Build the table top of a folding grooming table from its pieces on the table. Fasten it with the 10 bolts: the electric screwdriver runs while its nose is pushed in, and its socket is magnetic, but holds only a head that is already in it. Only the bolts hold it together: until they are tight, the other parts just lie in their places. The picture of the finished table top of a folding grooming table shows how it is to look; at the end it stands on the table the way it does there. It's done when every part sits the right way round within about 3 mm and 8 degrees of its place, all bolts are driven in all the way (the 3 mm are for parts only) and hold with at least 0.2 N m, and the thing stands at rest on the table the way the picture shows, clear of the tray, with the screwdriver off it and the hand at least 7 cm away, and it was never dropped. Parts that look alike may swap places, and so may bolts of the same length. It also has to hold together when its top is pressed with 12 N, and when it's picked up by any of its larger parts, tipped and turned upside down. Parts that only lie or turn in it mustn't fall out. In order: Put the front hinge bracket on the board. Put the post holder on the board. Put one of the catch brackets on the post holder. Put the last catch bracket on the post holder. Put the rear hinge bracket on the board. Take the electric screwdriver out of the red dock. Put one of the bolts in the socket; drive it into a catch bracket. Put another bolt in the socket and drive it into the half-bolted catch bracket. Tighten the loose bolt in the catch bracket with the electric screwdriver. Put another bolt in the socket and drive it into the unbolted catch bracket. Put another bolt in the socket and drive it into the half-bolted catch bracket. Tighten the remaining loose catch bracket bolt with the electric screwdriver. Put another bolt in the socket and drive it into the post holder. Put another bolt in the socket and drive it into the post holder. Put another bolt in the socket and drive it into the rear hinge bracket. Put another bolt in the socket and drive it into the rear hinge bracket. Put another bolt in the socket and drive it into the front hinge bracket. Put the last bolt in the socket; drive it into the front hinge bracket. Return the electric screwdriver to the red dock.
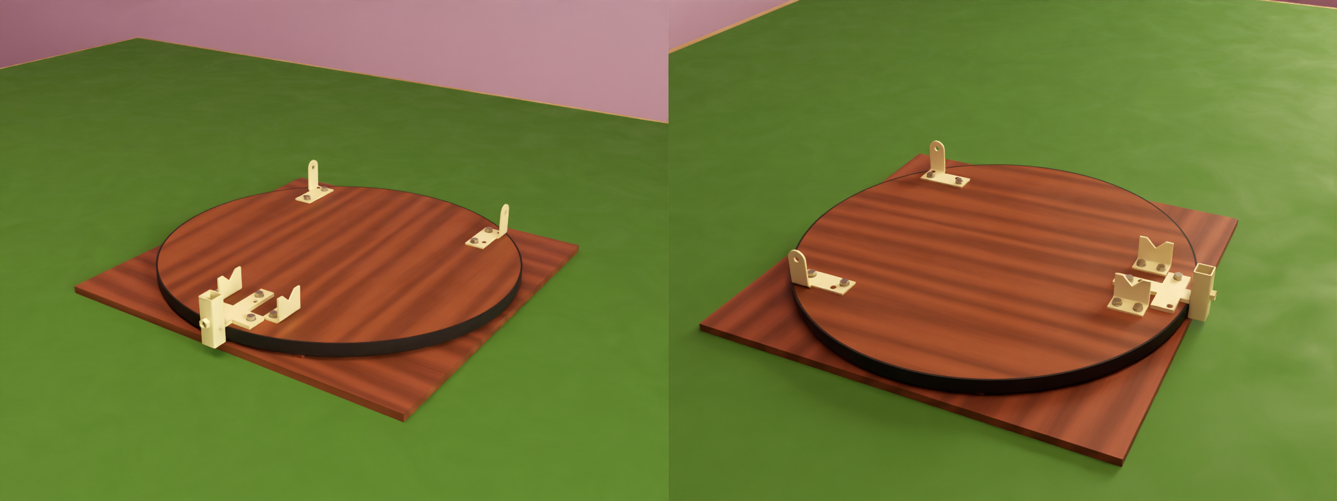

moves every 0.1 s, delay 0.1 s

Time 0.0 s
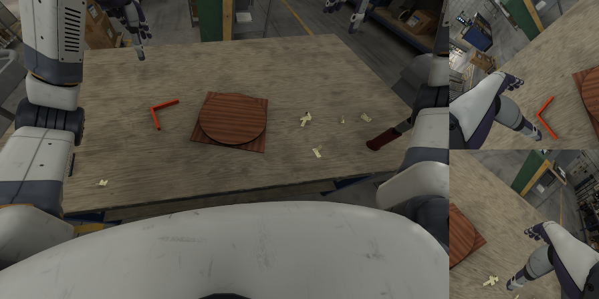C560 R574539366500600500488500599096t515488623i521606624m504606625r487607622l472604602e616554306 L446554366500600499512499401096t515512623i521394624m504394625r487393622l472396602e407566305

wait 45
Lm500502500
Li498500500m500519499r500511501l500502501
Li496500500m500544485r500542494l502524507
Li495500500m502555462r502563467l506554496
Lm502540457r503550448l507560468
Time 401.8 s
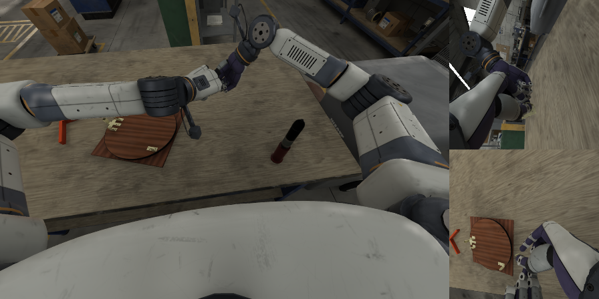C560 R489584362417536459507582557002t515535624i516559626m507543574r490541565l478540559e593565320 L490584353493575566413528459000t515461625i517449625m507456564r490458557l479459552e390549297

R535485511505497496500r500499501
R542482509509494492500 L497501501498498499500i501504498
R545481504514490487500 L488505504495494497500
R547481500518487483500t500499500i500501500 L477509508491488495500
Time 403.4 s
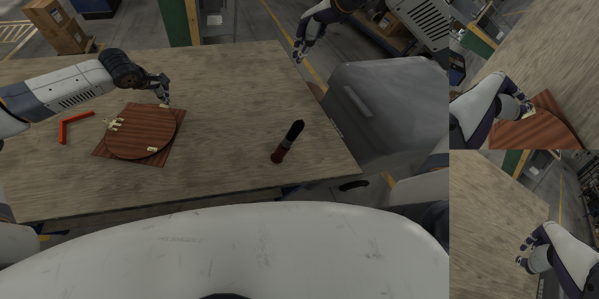C560 R558561364495600495491504600005t515533624i516561626m507543575r490540566l478539560e624544297 L444607369499600500480500402000t516461625i517449625m507456564r490458557l479459552e380554286

R508496498 L498523500500499500500
R503499500 L500518501
L500510501
hold
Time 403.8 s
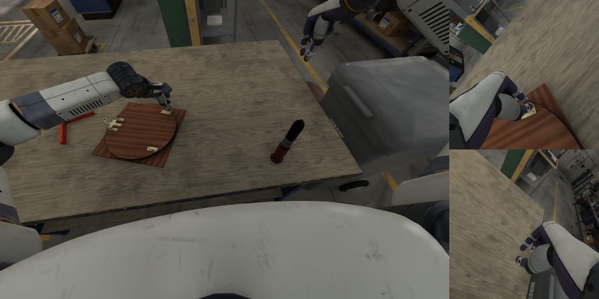C560 R561559364500600500488500599005t515533624i516561626m507543575r490540566l478539560e626544294 L443616369500600499482499402000t516461625i517449625m507456564r490458557l479459552e380558285

hold
hold
hold
hold
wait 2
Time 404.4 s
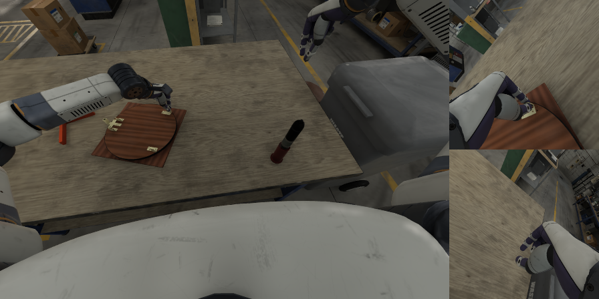C560 R561559364500600500488500599005t515533624i516561626m507543575r490540566l478539560e626544294 L443616369500600500482500402000t516461625i517449625m507456564r490458557l479459552e380559285

hold
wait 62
L500502501500497500500
L501504502501492500500
L501508502502492499500
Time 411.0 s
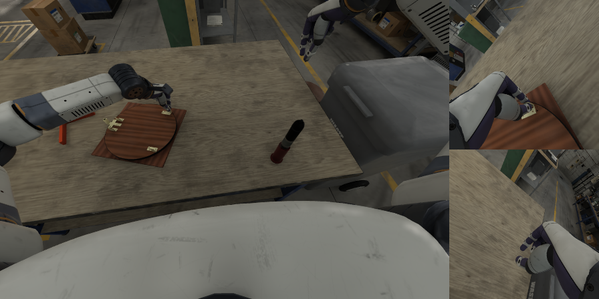C560 R561559364500600500488500599005t515533624i516561626m507543575r490540566l478539560e626544294 L443617369500600500485500401000t516461625i517449625m507456564r490458557l479459552e380559286

L501511501
L500510500500499500500
hold
hold
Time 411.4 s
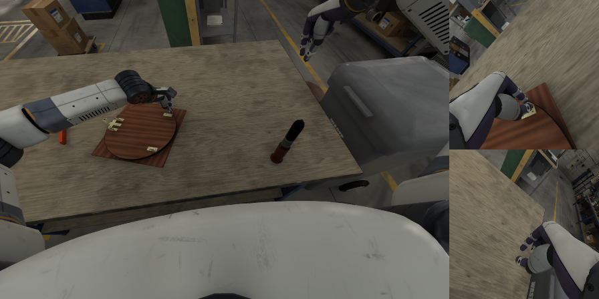C560 R561559364500600500488500599005t515533624i516561626m507543575r490540566l478539560e626544294 L443620370500600501490501400000t516461625i517449625m507456564r490458557l479459552e381561286

hold
hold
hold
hold
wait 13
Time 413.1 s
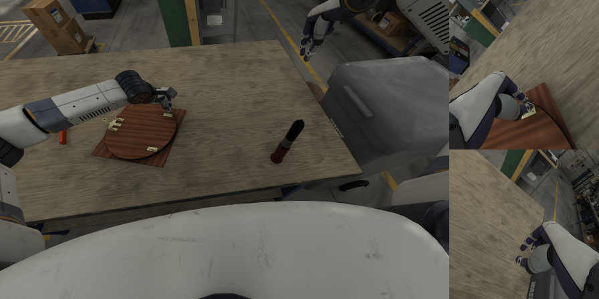C560 R561559364500600500488500599005t515533624i516561626m507543575r490540566l478539560e626544294 L443620370500600501490501400000t516460625i517449626m507456564r490458557l479459552e381561286

hold
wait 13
L500501500501500500500
L501502500502500500500
L501503500502500500500
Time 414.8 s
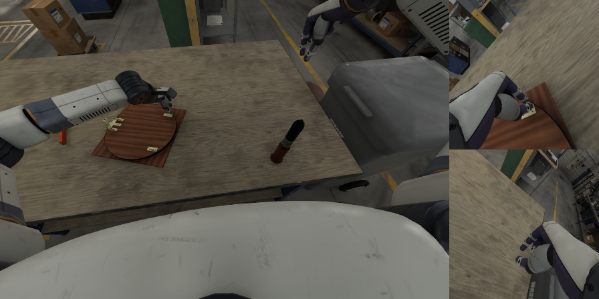C560 R561559364500600500488500599005t515533624i516561626m507543575r490540566l478539560e626544294 L443620370500600502490502400000t516460624i517449626m507456564r490458557l479459552e381561286

L500503500
L500502500
hold
hold
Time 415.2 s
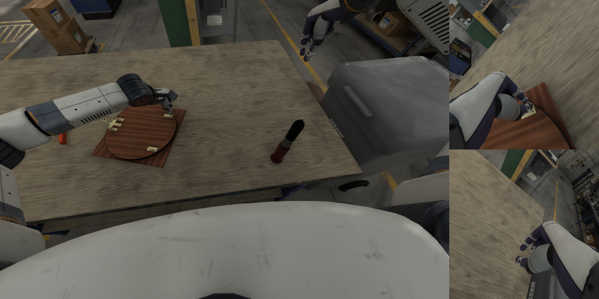C560 R561559364500600500488500599005t515533624i516561626m507543575r490540566l478539560e626544294 L443621370500600503490503401000t516460624i517449626m507456564r490458557l479459552e381562286

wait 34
Lt501492497i500504498
Lt501493498i500503499r500500501
Lt500495498i500502499
Lt500499500i501500500r500500499
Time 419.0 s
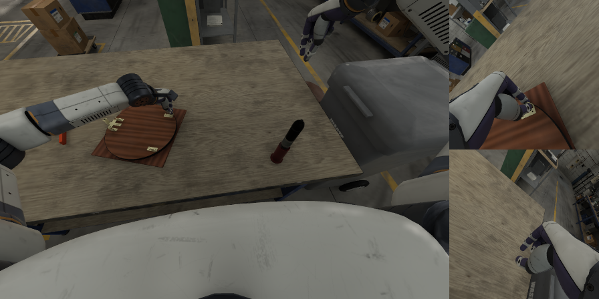C560 R561559364500600500488500599005t515533624i516561626m507543575r490540566l478539560e626544294 L443621370500600503490503401000t515461624i517449625m507456564r490458557l479459552e381562286

Lt500501500i500498501r500500499
Lt501503500i500496501
Lt501503500i499495501
hold
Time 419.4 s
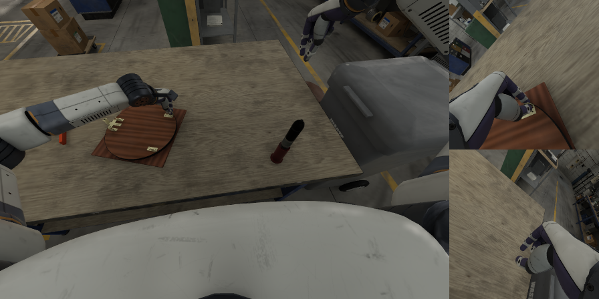C560 R561559364500600500488500599005t515533624i516561626m507543575r490540566l478539560e626544294 L443621370500600503490503401000t515463625i517448626m507456564r490458557l479459552e381562286

Lt500500499
Lt500498500
hold
Lt500499500
hold
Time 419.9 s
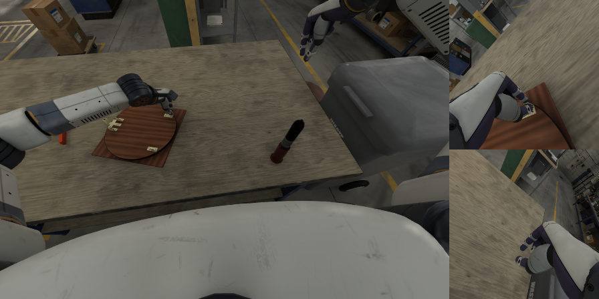C560 R561559364500600500488500599005t515533624i516561626m507543575r490540566l478539560e626544294 L443621370500600503490503401000t516463625i517448626m507456564r490458557l479459552e381562286

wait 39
Lt500503500i499490501m500500502r500501502l500501502
Lt499503500i498490501m500501506r500503503
Li499493500m500500506r500501506l500501505
Li499496499m500500506r500500504l500501503
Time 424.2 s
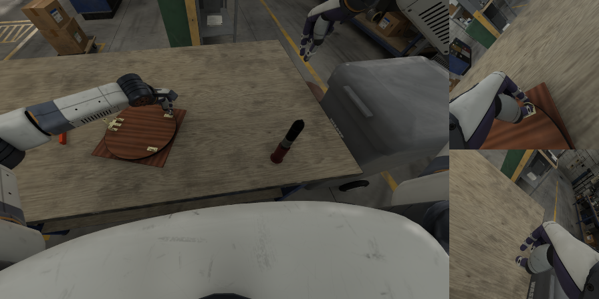C560 R561559364500600500488500599005t515533624i516561626m507543575r490540566l478539560e626544294 L443621370500600503490503401000t516465624i516444627m507456566r490459558l478460553e381562286

Lm500500505r500501503
Lr500500502l500500502
Lr500500502
Lr500500502
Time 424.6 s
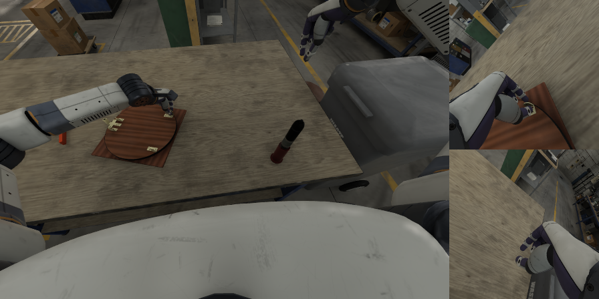C560 R561559364500600500488500599005t515533624i516561626m507543575r490540566l478539560e626544294 L443621370500600503490503401003t515466624i516441626m507456574r490460563l478461556e381562286

Lr500500502l501500502
L500497500
L500493499
L500485499
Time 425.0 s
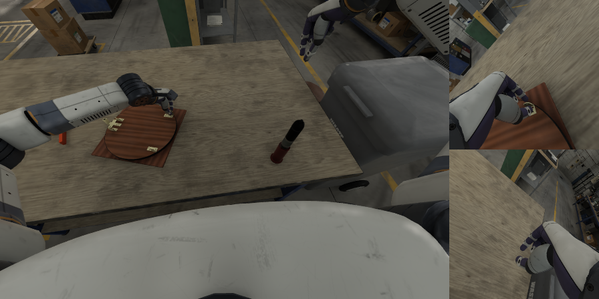C560 R561559364500600500488500599005t515533624i516561626m507543575r490540566l478539560e626544294 L443621370500600503490503401003t515466624i516440626m507456574r490460566l479460559e381562286

L500476500e497487500
L499464500
L496456497500499500500
L487455491500497500500
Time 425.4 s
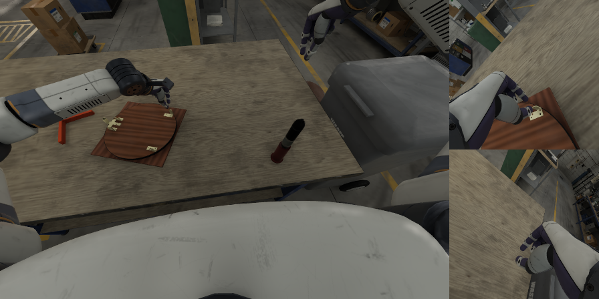C560 R561559364500600499488500599005t515533624i516561626m507543575r490540566l478539560e626544294 L443608369500600503491503401003t515466624i516440626m507456574r490460566l479460559e380557286

L479458485499496500500
L474461481499495500500e484480479
L474462480498495500500
L474462481498495500500
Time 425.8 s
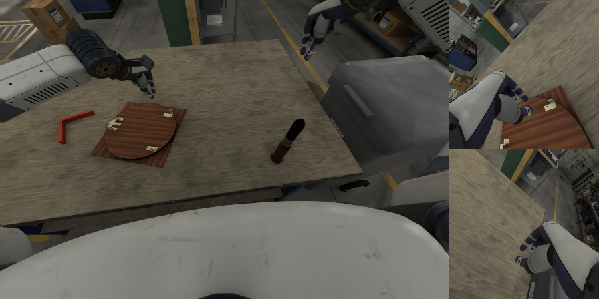C560 R561559364500600500488500599005t515533624i516561626m507543575r490540566l478539560e626544294 L435591363500600503497503400003t515466624i516440626m507456574r490460566l479460559e375550279

L475462481498495500500t500501500i500499500
L474462481499495500500
L474463481499495500500
L475465481499495500500
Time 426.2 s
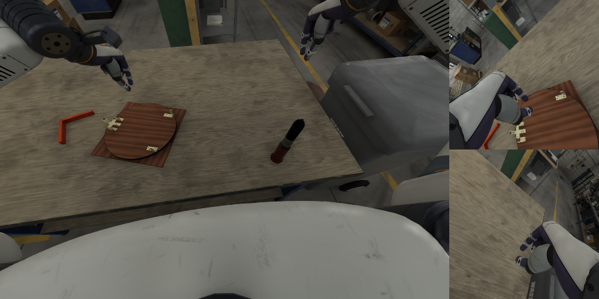C560 R561559364500600500488500599005t515533624i516561626m507543575r490540566l478539560e626544294 L424576355500600502504502400004t515467624i516440626m507456574r490460566l479460559e369544270

L479469483498495500500
L482473485498496500500
L484478488499497500500i500499500
L486481490499497500500
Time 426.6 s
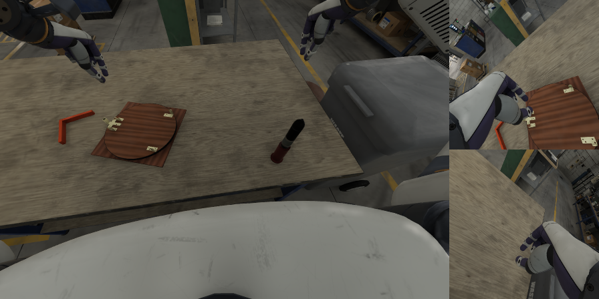C560 R561559364500600500488500599005t515533624i516561626m507543575r490540566l478539560e626544294 L416564348500600500510500400004t515467624i516439626m507456574r490460566l479460559e366540263

L490487493e498493493
L496493497t500501500
hold
L500500500
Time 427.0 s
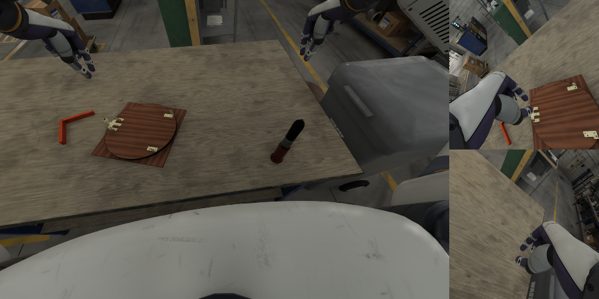C560 R561559364500600500488500599005t515533624i516561626m507543575r490540566l478539560e626544294 L412559346500600499512499401005t515468624i516439626m507456574r490460566l479460559e365539260

hold
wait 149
R500497500e501496499 L500497500
R500491500e501489499 L500491500
R500483500e501481499 L500483500
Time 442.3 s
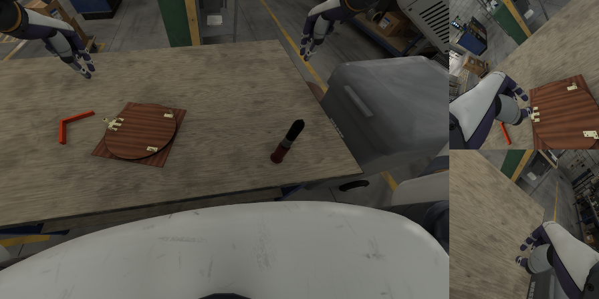C560 R561559364500600500488500599005t515533624i516561626m507543575r490540566l478539560e626544294 L412559346500600499512499401006t515468624i516439626m507456574r490460566l479460559e365538260

R500476499e500475499 L500476500e500478501
R500471499e500471499 L500471500e501474501
R500469500e500469499 L500470500e500471500
R500470501e500470500 L500470500e500470500
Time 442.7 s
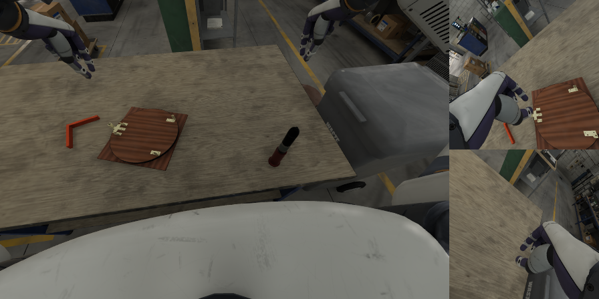C560 R561559363500600500488500599005t515533624i516561626m507543575r490540566l478539560e626543294 L412559346500600499512499401006t515468624i516439626m507456574r490460566l479460559e365538260

R500475500e500475500 L500475500e500474500
R500482500e501482500 L500482500
R500491500 L500491500
hold
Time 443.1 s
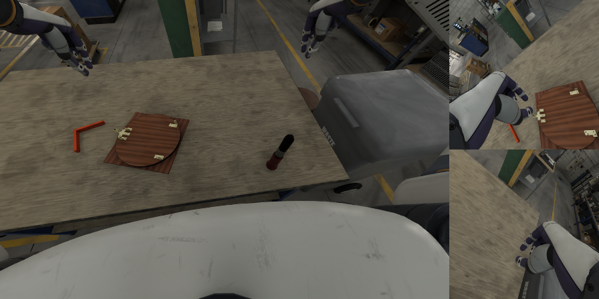C560 R561558364500600500488500599005t515533624i516561626m507543575r490540566l478539560e626542294 L412558346500600499512499401006t515468624i516439626m507456574r490460566l479460559e365537260

hold
hold
hold
hold
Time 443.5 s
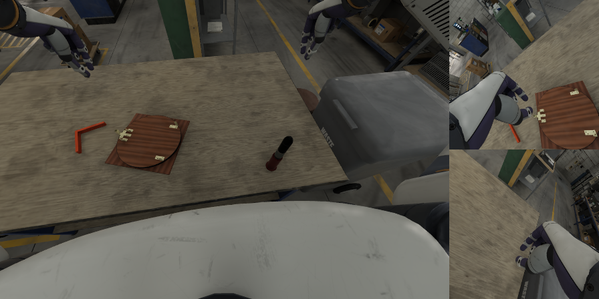C560 R561558364500600500488500599005t515533624i516561626m507543575r490540566l478539560e626542294 L412559346500600499512499401006t515468624i516439626m507456574r490460566l479460559e365537260

hold
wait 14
B500500498
B500500491
B500499479
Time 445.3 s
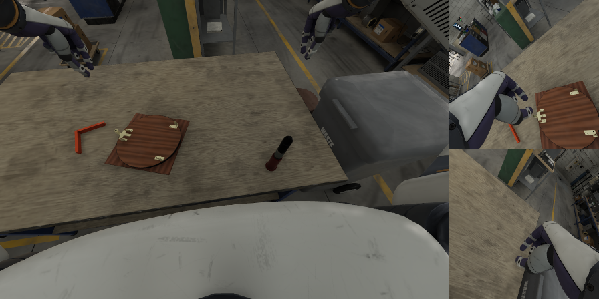C560 R561558364500600500488500599005t515533624i516561626m507543575r490540566l478539560e626542294 L412558346500600499512499401006t515468624i516439626m507456574r490460566l479460559e365537260

B500499466
B500498455
B500498444
B501498436
